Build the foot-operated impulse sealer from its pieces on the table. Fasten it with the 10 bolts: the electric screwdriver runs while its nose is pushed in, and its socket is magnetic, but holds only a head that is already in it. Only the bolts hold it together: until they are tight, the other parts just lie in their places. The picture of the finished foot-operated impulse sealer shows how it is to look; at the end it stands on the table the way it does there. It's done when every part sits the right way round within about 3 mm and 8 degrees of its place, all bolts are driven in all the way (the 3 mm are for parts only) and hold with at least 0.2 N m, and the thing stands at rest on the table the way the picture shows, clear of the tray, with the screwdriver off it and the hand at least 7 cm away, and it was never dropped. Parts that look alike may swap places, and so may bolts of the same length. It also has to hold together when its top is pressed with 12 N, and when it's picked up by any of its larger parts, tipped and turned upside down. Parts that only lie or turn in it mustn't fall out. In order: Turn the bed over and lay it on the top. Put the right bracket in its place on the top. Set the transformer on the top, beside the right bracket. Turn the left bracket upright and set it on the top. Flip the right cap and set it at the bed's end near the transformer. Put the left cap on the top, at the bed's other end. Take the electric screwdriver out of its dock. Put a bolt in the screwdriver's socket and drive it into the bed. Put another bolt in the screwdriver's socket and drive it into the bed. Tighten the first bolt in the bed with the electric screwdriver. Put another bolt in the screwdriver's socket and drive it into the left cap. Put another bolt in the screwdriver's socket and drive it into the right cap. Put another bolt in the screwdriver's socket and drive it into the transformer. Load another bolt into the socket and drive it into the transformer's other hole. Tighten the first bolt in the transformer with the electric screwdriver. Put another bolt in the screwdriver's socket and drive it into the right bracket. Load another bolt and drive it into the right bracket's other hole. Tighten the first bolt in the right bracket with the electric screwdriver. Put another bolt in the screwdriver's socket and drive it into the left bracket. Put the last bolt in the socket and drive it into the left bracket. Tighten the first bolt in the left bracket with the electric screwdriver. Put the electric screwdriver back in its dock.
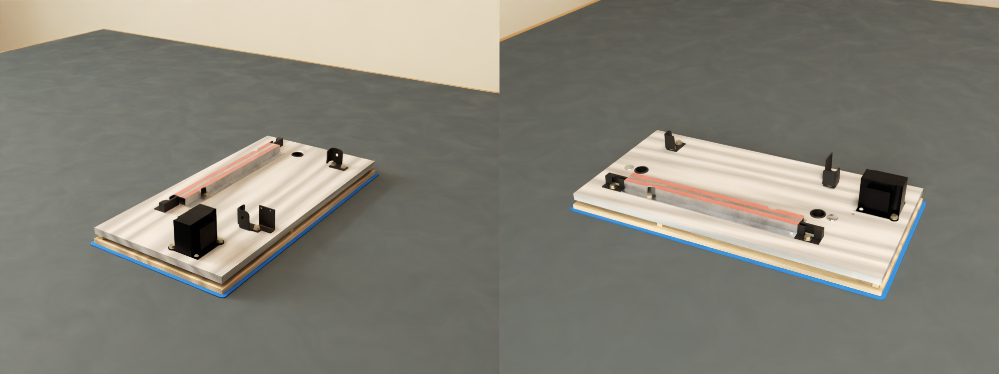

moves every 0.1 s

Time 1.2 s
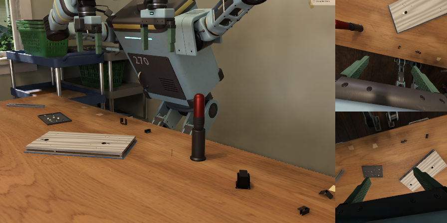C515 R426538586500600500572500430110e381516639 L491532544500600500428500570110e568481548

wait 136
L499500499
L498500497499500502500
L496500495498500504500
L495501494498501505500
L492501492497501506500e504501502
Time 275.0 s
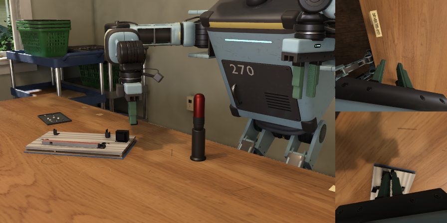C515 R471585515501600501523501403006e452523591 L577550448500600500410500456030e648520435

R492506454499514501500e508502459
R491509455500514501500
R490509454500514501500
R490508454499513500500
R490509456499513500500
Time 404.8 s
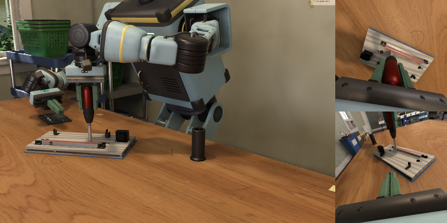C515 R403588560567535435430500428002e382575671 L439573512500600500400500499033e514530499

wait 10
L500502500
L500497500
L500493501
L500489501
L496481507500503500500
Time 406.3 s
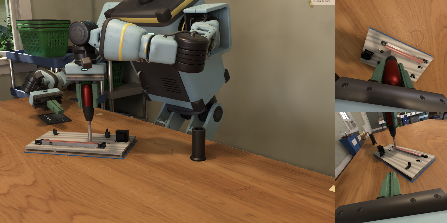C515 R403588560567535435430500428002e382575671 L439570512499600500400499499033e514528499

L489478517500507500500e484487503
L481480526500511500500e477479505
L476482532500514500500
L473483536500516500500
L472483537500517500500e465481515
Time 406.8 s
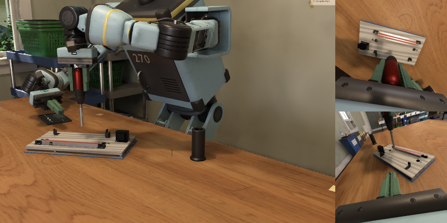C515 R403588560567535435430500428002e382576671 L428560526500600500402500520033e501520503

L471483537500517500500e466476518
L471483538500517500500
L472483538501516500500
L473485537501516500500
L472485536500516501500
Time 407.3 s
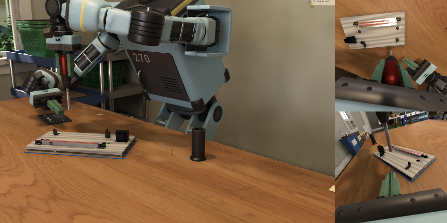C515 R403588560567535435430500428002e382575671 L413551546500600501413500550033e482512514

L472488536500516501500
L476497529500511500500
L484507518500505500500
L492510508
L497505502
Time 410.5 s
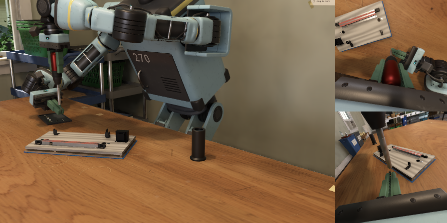C515 R403588560567535435430500428002e382575671 L402552559500600501423500563033e470511525

L501503501
L501502501
L501502501
L501502501
L501502501
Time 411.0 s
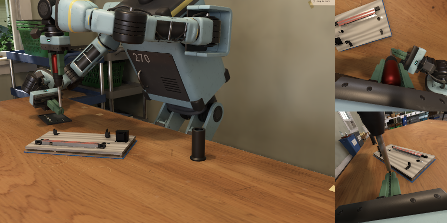C515 R403588560567535435430500428002e382575671 L403554560500600501423500563033e471512525

L501502501
L501501500
hold
L500500500
L500501500
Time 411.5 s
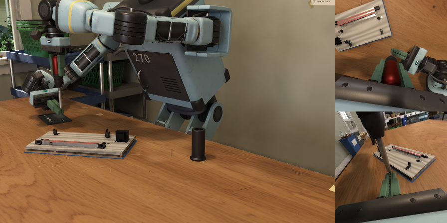C515 R403588560567535435430500428002e382575671 L403555560500600501423500563033e471513525

hold
L500500500
hold
L500500500
L500500500
L500500500
hold
L500500500
R500499500 L500501500
L500499500
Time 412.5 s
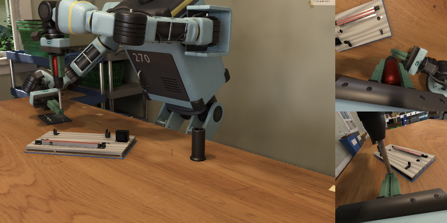C515 R403588560567535435430500428002e382575671 L403555560500600501423500563033e471513525

R500499500
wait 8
L500500500
hold
L501500499
L501500500
hold
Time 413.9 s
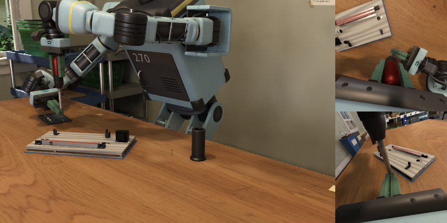C515 R403588560567535435430500428002e382575671 L403555560500600501423499563033e471513524

L501500501
L500500501
hold
L499500500
hold
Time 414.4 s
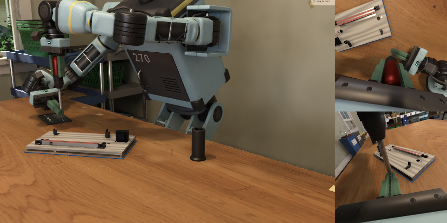C515 R403588560567535435430500428002e382575671 L403555560500600500423500563033e471513525

L500500499500499500500
L501500500500493500500
L501500500500485500500
L501500500500482500500
L500500500500481500500
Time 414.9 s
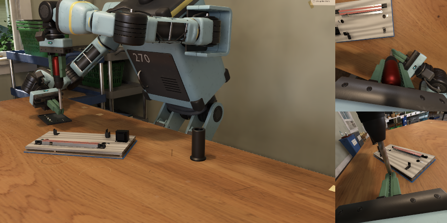C515 R403588560567535435430499428002e382575671 L403556560499600501411499545033e471513524

L500499500500481500500
L500499501500481500500
L500499500500481500500
L500499500500482500500
L500499500500482500500
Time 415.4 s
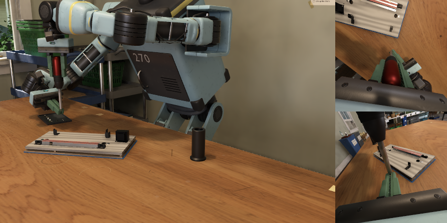C515 R403588560567535435430500428002e382575671 L403556560499600500401499511033e471513524

L500499500500481500500
L500499500500481500500
L500499500500481500500
L500499500500481500500
L500499500500482500500
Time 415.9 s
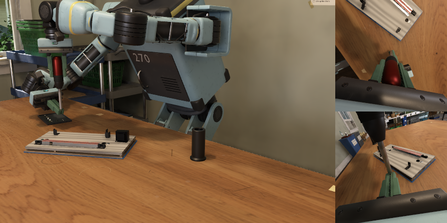C515 R403588560567535435430500428002e382575671 L403556560499600501403500475033e471513524

L501499500500482500500
L501499500500481500500
L500499500500481500500
L500499500499481500500
L500499501499481500500
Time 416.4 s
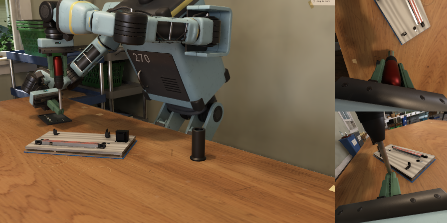C515 R403588560567535435430500428001e382575671 L403556560499600500418499443033e471513524

L500499500500482500500
L500499500500489500500
hold
hold
hold
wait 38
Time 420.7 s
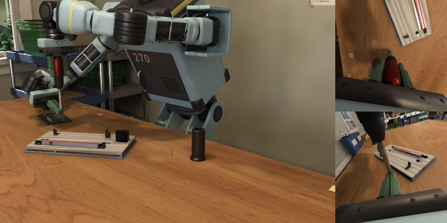C515 R403588560567535435430500428002e382575671 L403556560499600500426500432033e471513524

R500500500500500500514
R500500500500500500508
L500500500
hold
R498499503
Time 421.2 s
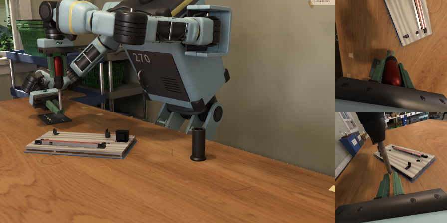C515 R403588560567535435430500428010e382575671 L403556560499600500426499432033e471513524

R491498509501500500500
R485498515506502500500
R486502518515504500500
R490505517523506501500 L500497498
R492507516526508501500 L499492492500503500500
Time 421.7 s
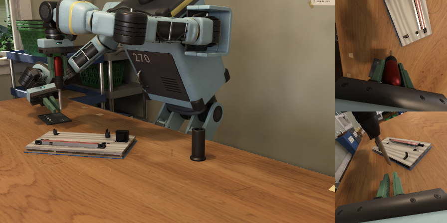C515 R397589568563548439426513434010e377569676 L403556560499600500426499433033e471513524

R492508516527510502500 L497492481500508500500
R493508515526511502500 L496500467500515500500
R493507515525512503500 L496509456500519500500
R493507515525513504500 L495513451500521500500
R492507516524515505500 L493512452500521500500
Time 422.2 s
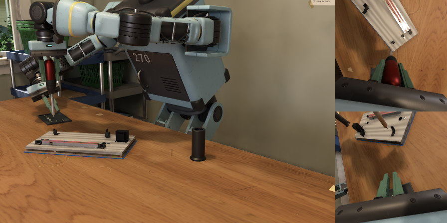C515 R393593576549576458414535464010e371559676 L401557541500600500410500456033e475514520

R491506516523516506500 L493511453499521500500
R491505516523516507500 L493511452499522500500
R491505516522516508500 L494510451500522500500
R492506517521517508500 L495509458500518500500
R492506517520518509500 L497510473499512500500
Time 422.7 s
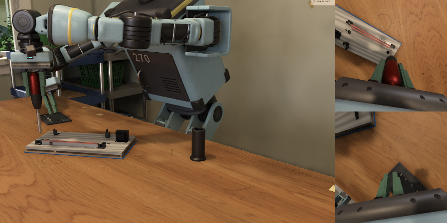C515 R388596585528594482405529506010e368554671 L398564516500600501400500492033e474516521

R492506517518519511500 L498510488499507500500
R491505517517519512500 L499505496
R492504515515516511500
R495503511511512509500
R496502507507508506500
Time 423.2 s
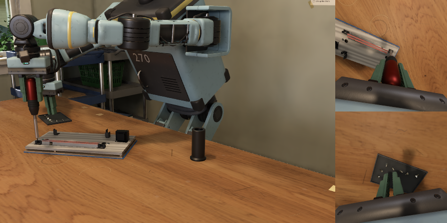C515 R384599593506600505409504541010e367553666 L397566512500600500400500498033e474517521

R498501503504504503500
hold
hold
hold
hold
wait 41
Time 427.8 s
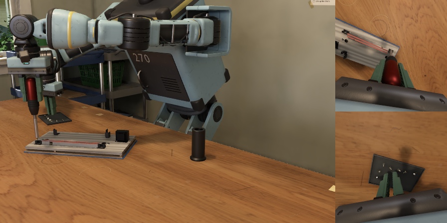C515 R383599594504600508410500544010e367553665 L397566512500600500400500498033e474517521

R500504500500501500500 L500503500
R500509499500503500500 L500508501
R500512499500503500500 L500509501
R500512499500503500500 L500505501
R500509500 L500502500
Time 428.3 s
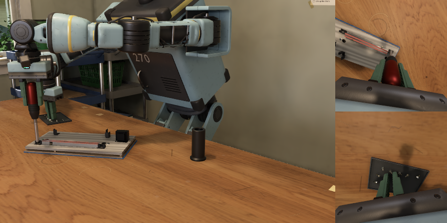C515 R383604593504600508413500548010e368555665 L397570513500600500400500498033e474519521

R500505500 L500502500
hold
R500501500
hold
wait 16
R500500501500500500497 L501500500
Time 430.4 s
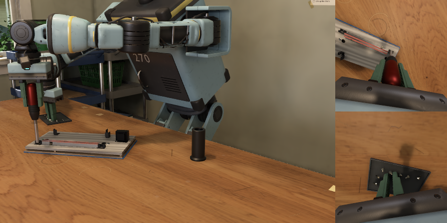C515 R383605593504600508413500549010e368555665 L397570513500600500400500498033e474519521

L501502500
R500500500500500500497 L500503500
L500504500
L500506500
hold
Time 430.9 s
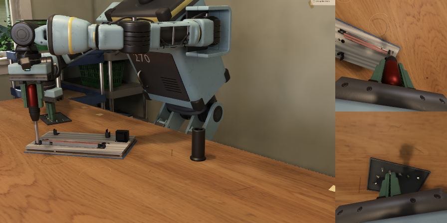C515 R383605593504600508413500548002e368555665 L397571513500600500400500498033e474519521

hold
R500500500500500500504 L501504500
hold
hold
L500504501
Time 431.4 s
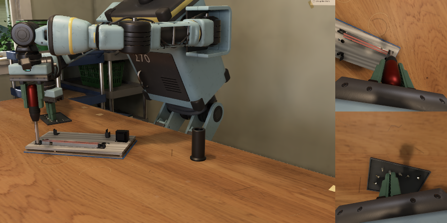C515 R383605593504600508413500548002e368555665 L397572513500600500400500498033e474520521

hold
L500504500
hold
hold
hold
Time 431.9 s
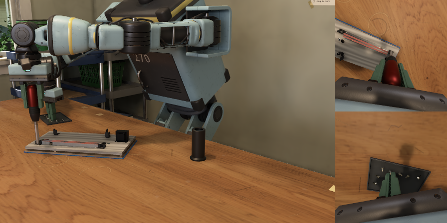C515 R383605593504600508413500548002e368555665 L397572513500600500400500498033e474520521

hold
hold
hold
hold
hold
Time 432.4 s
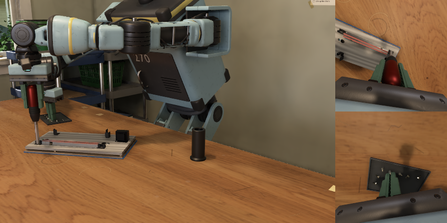C515 R383605593504600508413500548002e368555665 L397572513500600500400500498033e474520521

Re505510500
hold
L500503500
hold
hold
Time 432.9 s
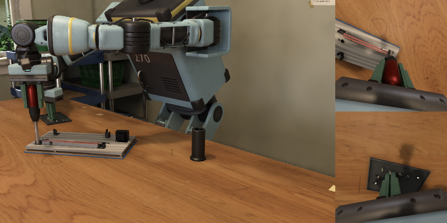C515 R383605593504600508413500549002e369558665 L397572513500600500400500498033e474520521

hold
R500499499
R500490499499499499500 L500504500
R501481497497497497500e494487502 L500505500
R505484491492490493500e493485505 L500505500
R509492484487484489500 L500506500
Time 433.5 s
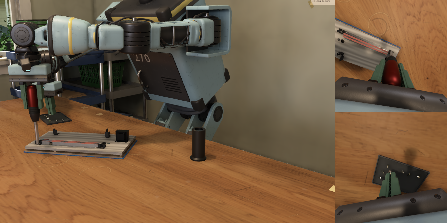C515 R385599591511599500408510538002e367554666 L397572513500600500400500498033e474520521

R511495481483482488500
R511494481482481489500
R511495482481481490500 L500505500
R511496481480482491500 L500506500
R511495482479483492500
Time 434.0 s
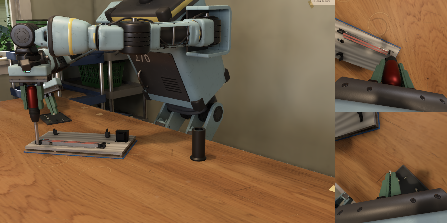C515 R391596580534591474406534497002e369556670 L397572513500600500400500498033e474520521

R511494482478483492500 L500506500
R510494481477483494500
R510494481477484495500
R510493482476486496500
R509493483475487496500
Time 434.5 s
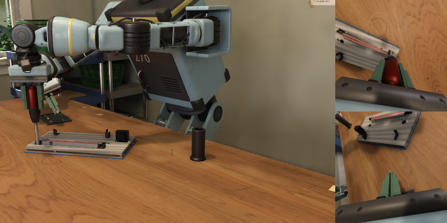C515 R397592571553570452417533455002e372562673 L397573513500600500400500498033e474520521

R510493483475487497500
R510493483474489499500
R509493483474491499500
R508493484475492499500
R507494487480493500500
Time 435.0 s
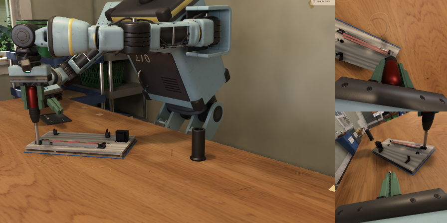C515 R402588562565542437429507430002e379571673 L397573513500600500400500498033e474520521

R505496491486496501500
R502498495492498500500
hold
R499500500500500500500
hold
hold
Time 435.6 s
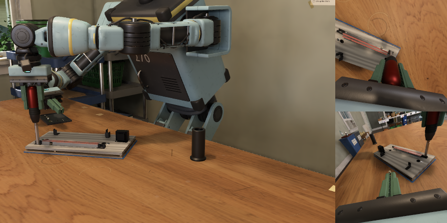C515 R403587561567536435430500428002e381574672 L397573513500600500400500498033e474520521

hold
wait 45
L500504500
L500500499
L500495499
L500491499
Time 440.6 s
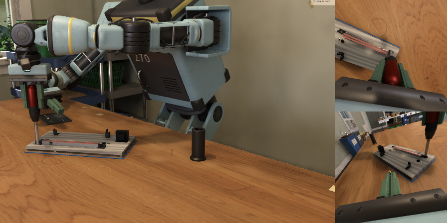C515 R403587561567536435430500428002e381574672 L397572513500600500400500498033e474520521

L501485502500502500500
L502477512500506501500
L504476524500511500500
L506478535500516500500
L507480542500519500500
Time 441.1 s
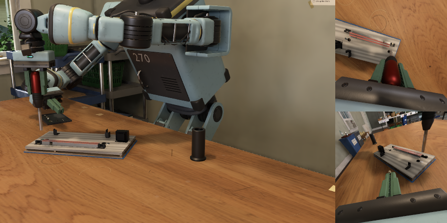C515 R403587561567536435430500428002e381574672 L399562522500600500401500514033e476515519

L508481544500520500500
L508481544501521500500
L507481544501521500500
L506481545500520500500
L506485545500519499500
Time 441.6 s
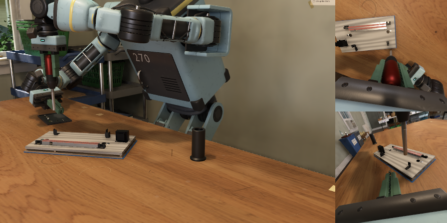C515 R403587560567536435430500428002e381574672 L403552546499600500414499550033e475510521

L504491541500517499500
L498501528500510500500
L494509515
L495508506
hold
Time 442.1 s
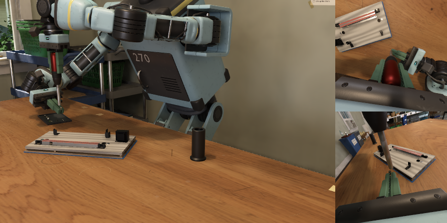C515 R403588560567536435430500428002e381574672 L402552559500600500423500563033e470511526

hold
hold
hold
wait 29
L502500501
L503501502
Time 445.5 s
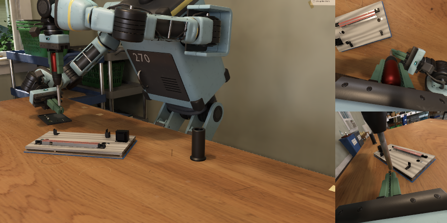C515 R403587561567536435430500428002e381574672 L402552559500600500423500563033e470511525

L503502502
L502502502
L501501502
L501501501
hold
